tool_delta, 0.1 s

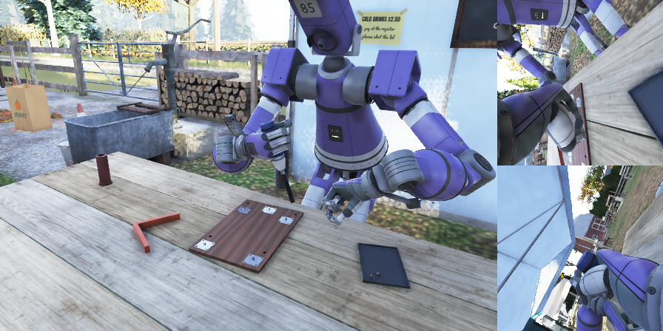R 114 200 785, 93 -35 -3, -6 -6 -100, 0, tips 35 64 103, 20 38 68, 6 37 68, -9 33 62. L 195 425 741, -62 77 -14, 15 -6 -99, 0, tips 18 -40 105, 19 -54 107, 7 -45 64, -10 -42 57. Base. Camera 498, 0 35 94, 100 0 0

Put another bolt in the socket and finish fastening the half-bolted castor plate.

R494510515505505500500t499503498i501507489m500507490r499511492 L500505498516474517500t500498499i500503499m500500500r500500500
